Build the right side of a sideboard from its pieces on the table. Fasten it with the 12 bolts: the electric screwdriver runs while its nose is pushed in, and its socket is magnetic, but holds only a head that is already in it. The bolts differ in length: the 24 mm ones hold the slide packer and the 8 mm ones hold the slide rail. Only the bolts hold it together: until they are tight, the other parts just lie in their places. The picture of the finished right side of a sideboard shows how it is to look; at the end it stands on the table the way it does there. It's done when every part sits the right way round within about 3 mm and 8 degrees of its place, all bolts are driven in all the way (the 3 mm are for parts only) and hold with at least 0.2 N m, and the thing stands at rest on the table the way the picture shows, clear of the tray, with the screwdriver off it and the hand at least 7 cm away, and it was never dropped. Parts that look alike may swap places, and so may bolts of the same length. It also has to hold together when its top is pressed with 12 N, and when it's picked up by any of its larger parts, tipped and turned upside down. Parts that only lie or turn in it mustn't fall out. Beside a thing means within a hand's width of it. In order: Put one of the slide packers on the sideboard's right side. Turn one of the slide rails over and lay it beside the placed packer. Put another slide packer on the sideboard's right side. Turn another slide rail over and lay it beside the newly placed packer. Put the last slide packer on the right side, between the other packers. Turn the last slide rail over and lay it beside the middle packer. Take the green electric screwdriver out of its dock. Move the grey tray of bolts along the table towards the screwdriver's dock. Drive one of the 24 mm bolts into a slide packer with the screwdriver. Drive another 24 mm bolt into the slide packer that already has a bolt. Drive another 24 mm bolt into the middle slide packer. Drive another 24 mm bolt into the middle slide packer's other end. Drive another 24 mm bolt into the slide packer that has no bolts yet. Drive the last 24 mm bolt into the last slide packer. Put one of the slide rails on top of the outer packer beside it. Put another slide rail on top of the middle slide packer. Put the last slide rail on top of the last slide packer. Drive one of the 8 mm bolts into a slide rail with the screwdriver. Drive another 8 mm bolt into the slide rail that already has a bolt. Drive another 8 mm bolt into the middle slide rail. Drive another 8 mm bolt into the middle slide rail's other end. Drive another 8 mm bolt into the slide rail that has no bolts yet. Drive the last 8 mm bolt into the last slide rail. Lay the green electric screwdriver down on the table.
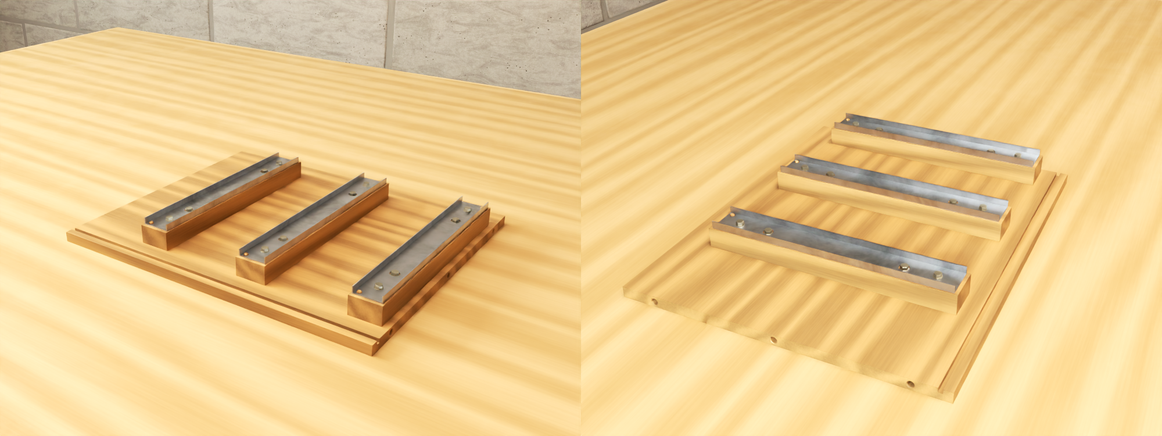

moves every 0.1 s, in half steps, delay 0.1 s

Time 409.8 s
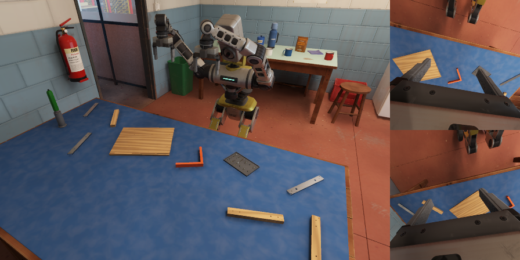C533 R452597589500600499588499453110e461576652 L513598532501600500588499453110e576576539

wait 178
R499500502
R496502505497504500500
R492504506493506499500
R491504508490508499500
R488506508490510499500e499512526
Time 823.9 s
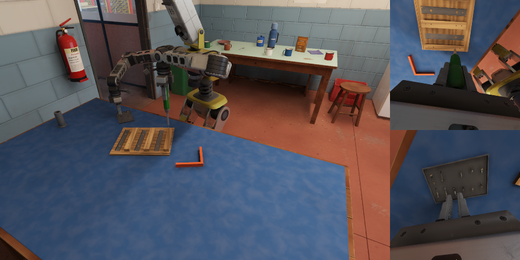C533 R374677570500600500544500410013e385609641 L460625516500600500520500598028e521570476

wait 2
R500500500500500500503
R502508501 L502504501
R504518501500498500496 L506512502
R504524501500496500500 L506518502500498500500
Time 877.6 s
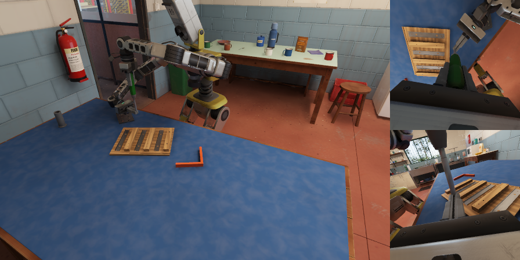C533 R411660543581505442442500419002e394635638 L410617544500600499520501598028e474568511

L497500497
L500500494
L505500497e505492494
L506502502
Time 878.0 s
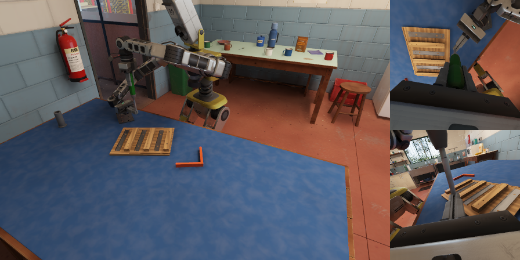C533 R411660543581505442442500419002e394635638 L410617543500600500520500598028e474568511

L502502507
L498502506500490497500
L497502500501474498500
L501502498502466501500
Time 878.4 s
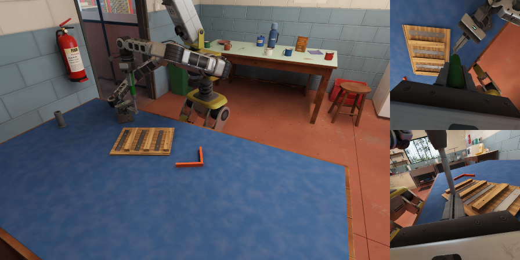C533 R411661543581505442442500419002e394635638 L410617544500600499511501599028e474567512

L501502498502462501500
L500500500501462498500
L500500500501462498500
L502500501500462500500
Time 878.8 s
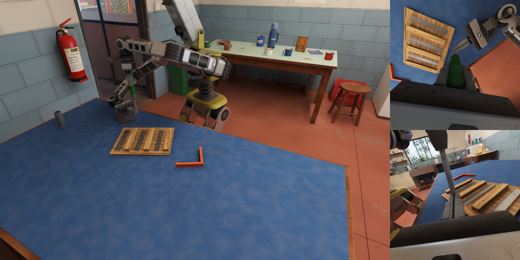C533 R411660543581505442442500419002e394635638 L410617543500600499485501599028e475566512

L502500501500464500500
L500500500500464500500
L500500500500462500500
L500500500500462500500
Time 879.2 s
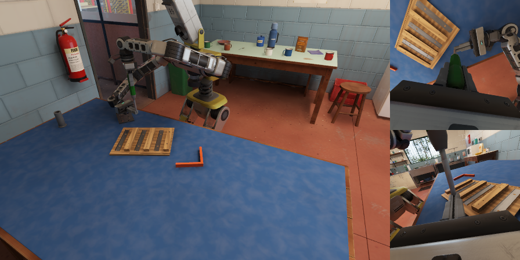C533 R411660543581505442442500419002e394635638 L410617543500600499458501591028e475565512

L500500500500464500500
L500500500500464500500
L501500498500462500500
L502500501500462500500
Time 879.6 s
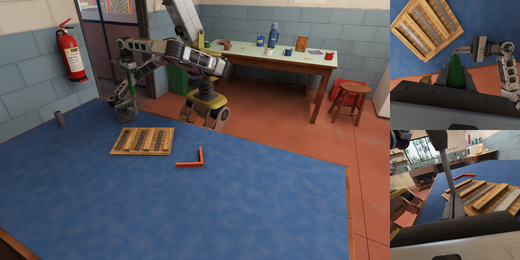C533 R411660543581505442442500419002e394635638 L410617543500600499434501575028e475564513

L502500501500462500500
L500500500501472498500
hold
hold
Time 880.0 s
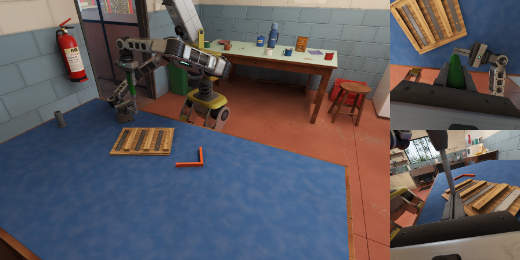C533 R411660543581505442442500419002e394635638 L410617543500600499418501558028e476563513

L502500501
hold
hold
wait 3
L502500501500500500500
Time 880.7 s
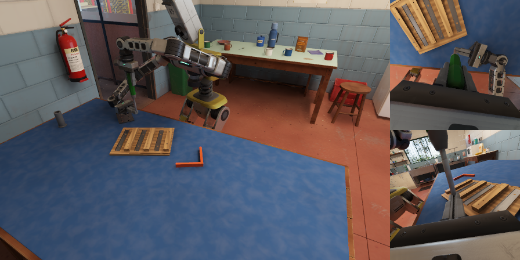C533 R411660543581505442442500419002e394635638 L410617543500600499418501558028e476563513

hold
hold
hold
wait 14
R500500500500500500515
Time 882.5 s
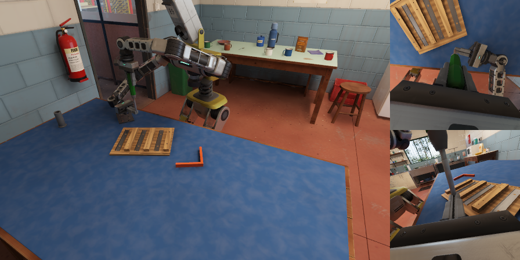C533 R411660543581505442442500419002e394635638 L410617543500600499418501558028e476563513

R500500500500500500510
hold
R488500508
R469500521501500498500
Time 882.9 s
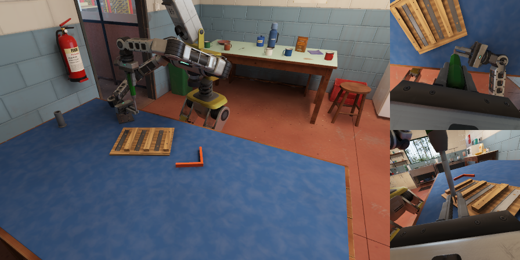C533 R411660543581505442442500419012e394635638 L410617543500600499418501558028e476563513

R458494527515514497500
R460488526534530497500
R464486524544540495500 L508500491
R468486522548544493500 L520504480
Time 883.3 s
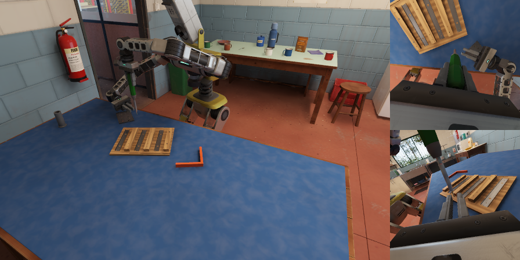C533 R402658548572514432431514429012e393630645 L411617543500600499418501558028e476563513

R469488521549546495500 L535510462
R469492521548546496500 L548514447
R469500524549546495500 L556516437
R468508525549546495500 L560516436e561494441
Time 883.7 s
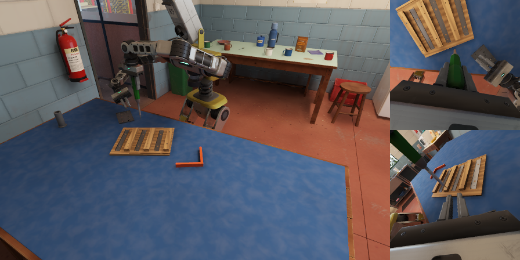C533 R395657553547540421413537467012e394615660 L419620534500600499418500558028e482562504

R468514528549544495500 L560516438
R470518529549544492505 L559514440
R470518529549546492500 L548514449
R470518532549546495497 L534510460
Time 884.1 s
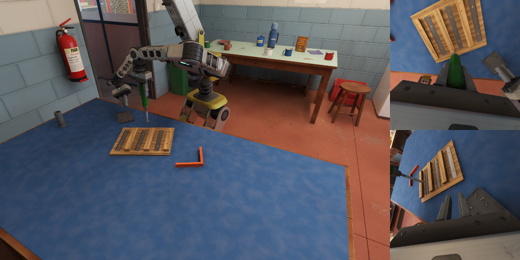C533 R388660559524566429412545512017e395606665 L432624520500600499418500558028e496562491

R469522534551546496500 L518504479
R469528534551548496500 L506500492
R469534537549548495500
R472540536549546495500
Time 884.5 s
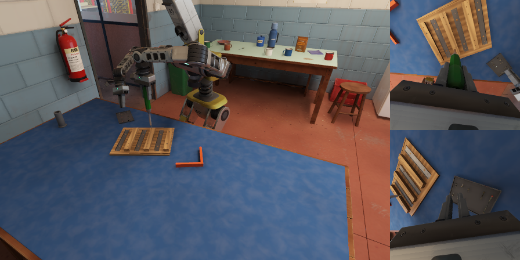C533 R382665566506588453425535557013e393605663 L435625516500600499418501558028e501563487

R475542536549546495500
R476542537549546495500
R480536533542538497500
R486526522531528498500
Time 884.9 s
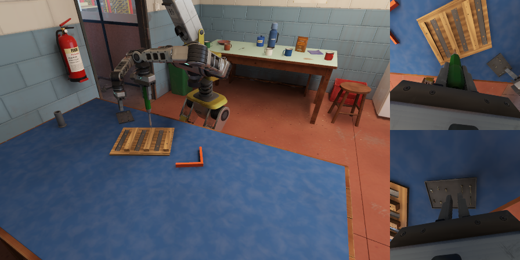C533 R376674574499599488451510587013e389609653 L435625516500600499418501558028e501563487

R492516512518518497500
hold
hold
hold
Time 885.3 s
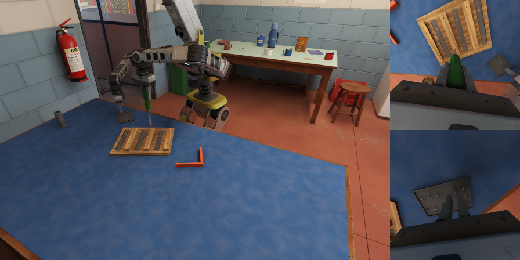C533 R375677577500600499461501592013e387611647 L435625516500600499418501558028e501563487

hold
hold
hold
hold
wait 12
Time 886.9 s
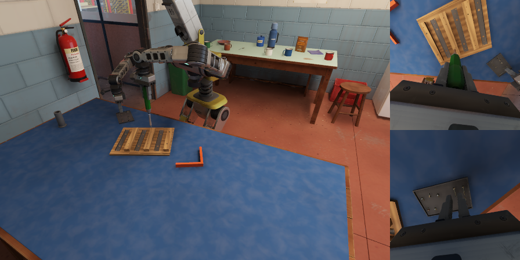C533 R375677577500600499461501592013e387611648 L435625516500600499418501558028e501563487

hold
hold
hold
hold
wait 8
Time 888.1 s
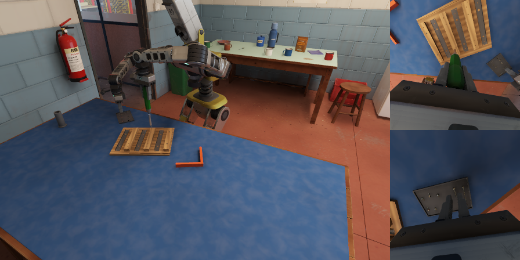C533 R375677577500600499461501592013e387611648 L435625516500600499418501558028e501563487

hold
hold
hold
hold
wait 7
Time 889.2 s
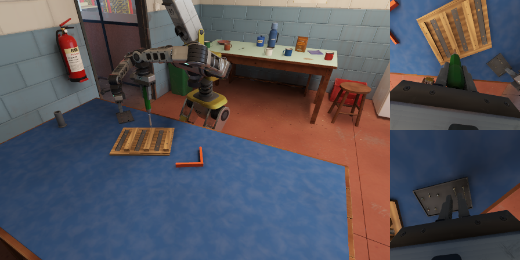C533 R375677577500600499461501592013e387611648 L435625516500600499418501558028e501563487

hold
hold
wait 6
R499508502500496500500 L500506500
R496518502500492500500 L500516503
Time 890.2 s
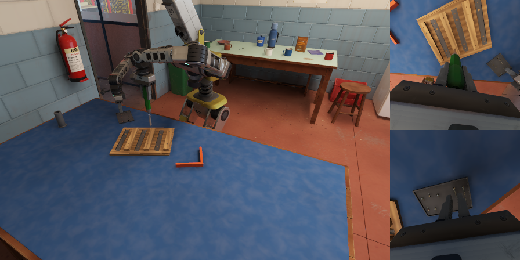C533 R375677577500600499461501592013e387611648 L435625516500600499418501558028e501563487

R497524500500490500500 L500520503
R500522500500490500500 L499518502
R502516501 L500514500
R502512501500498500500 L500508500
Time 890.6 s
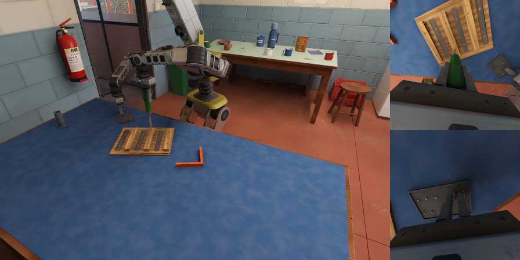C533 R374682577500600499454501589013e387613647 L435630517500600499418501558028e500565487

R503508500 L500504500
R504502501500500500494 L500504500
R503500503 L500506500
L502508501
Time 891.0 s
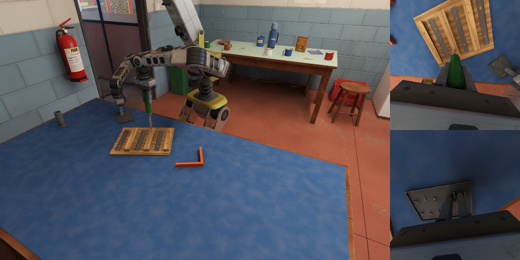C533 R375683577500600499454501589005e387613647 L435631517500600499418501558028e500565487

R498500499 L502510501
R495500496 L500508500
R493500496 L500504500
R494502498 L500502500
